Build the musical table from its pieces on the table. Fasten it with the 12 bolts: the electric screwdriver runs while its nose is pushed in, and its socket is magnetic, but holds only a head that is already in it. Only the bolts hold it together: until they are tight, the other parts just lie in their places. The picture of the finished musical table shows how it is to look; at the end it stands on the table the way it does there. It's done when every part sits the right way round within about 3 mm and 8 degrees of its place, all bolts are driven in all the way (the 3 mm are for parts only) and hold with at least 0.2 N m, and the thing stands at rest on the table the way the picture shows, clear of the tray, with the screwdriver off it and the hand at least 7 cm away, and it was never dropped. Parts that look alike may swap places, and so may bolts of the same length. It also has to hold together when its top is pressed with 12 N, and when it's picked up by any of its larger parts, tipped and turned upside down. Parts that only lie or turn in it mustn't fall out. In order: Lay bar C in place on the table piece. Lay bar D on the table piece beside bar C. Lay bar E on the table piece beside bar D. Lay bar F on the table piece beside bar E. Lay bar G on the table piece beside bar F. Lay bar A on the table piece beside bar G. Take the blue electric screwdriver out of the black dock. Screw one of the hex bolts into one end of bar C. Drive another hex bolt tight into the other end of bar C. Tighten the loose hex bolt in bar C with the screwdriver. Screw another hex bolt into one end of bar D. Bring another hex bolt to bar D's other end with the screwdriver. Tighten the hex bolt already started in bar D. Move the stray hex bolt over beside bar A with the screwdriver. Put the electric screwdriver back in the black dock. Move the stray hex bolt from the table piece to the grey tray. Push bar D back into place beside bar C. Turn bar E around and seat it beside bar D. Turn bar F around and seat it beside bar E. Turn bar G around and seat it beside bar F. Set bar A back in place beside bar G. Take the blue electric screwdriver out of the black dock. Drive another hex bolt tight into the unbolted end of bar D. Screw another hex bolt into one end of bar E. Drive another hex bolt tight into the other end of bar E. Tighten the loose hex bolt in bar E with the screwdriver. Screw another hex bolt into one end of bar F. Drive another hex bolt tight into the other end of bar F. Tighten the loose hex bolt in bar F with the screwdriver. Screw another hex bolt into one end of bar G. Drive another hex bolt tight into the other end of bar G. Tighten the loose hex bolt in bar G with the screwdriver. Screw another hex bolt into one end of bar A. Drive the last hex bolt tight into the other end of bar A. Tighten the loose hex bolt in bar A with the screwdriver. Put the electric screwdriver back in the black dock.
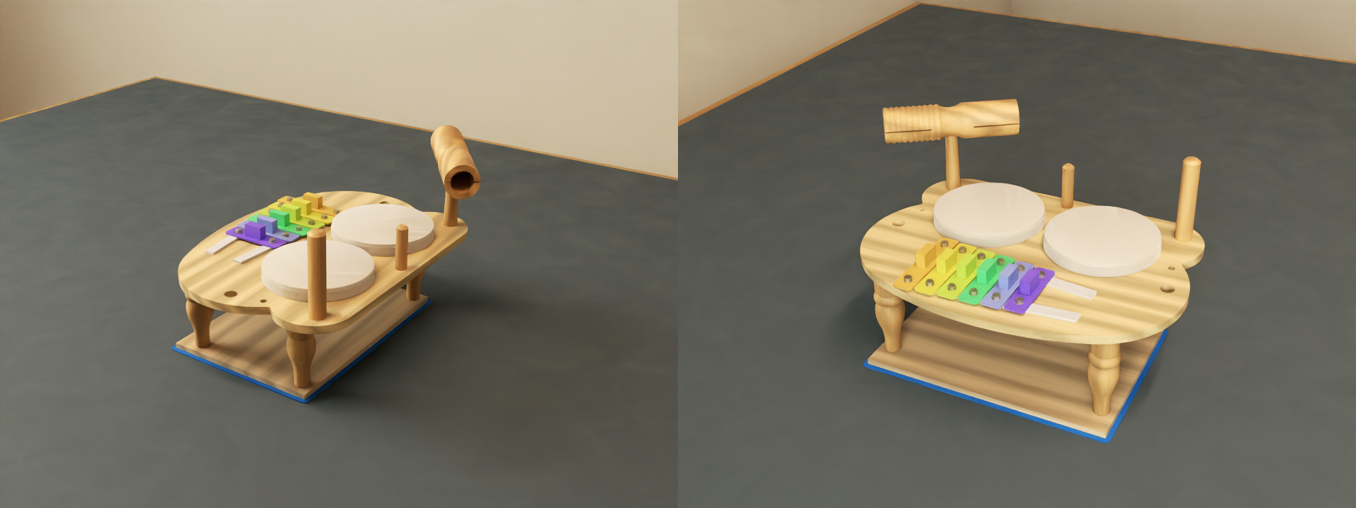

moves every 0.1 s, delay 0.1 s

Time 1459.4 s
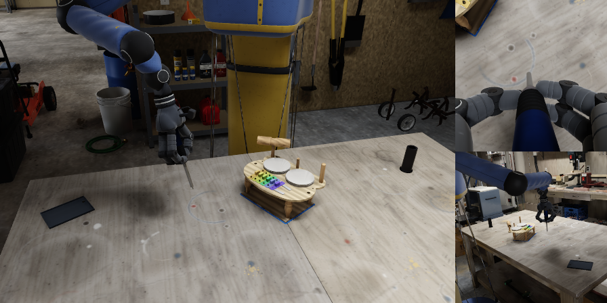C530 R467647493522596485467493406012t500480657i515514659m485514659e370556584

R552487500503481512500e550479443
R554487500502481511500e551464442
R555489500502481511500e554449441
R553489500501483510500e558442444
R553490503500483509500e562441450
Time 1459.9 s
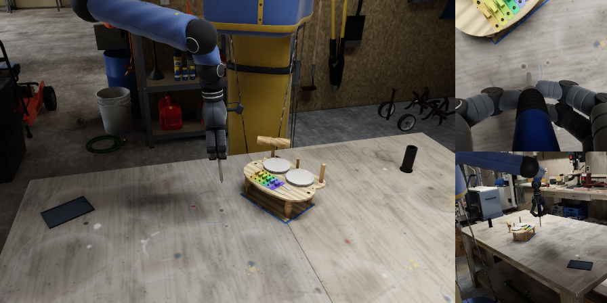C530 R495642493506600494503494400012t500480657i515514659m485514659e396540553

R551491504500484507500e560447460
R550492505500484505500e559454469
R549492505500485503500e552467478
R547492504500486500500m500487492
R541498503501488499500e533499491
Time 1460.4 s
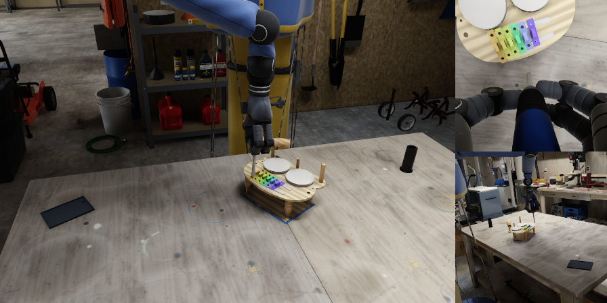C530 R522639494497600494533495406012t500480657i515514659m485514659e428513533

R533503503500491499500
R521509501500495500500
R509512502500498500500
R503507501
hold
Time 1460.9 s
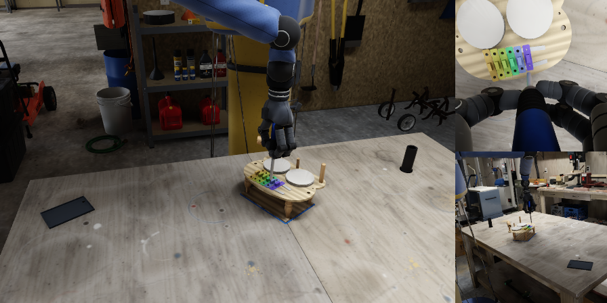C530 R534643495498600495544496410012t500480657i515514659m485514659e441515530

hold
Ri500487493
hold
hold
hold
Rt500515492
hold
Rm500487493
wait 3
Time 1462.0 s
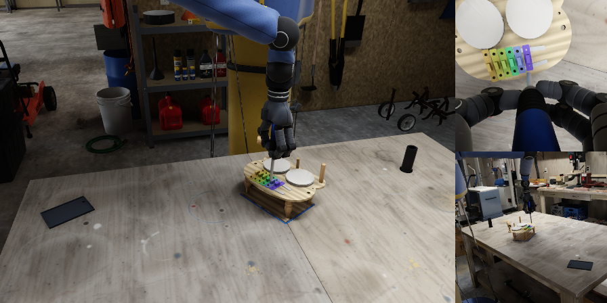C530 R534643495498600494544496410011t500480657i515514659m485514659e441515530

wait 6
R503500501
R504501502
R505503503
R505503502
R504503502
R503503501
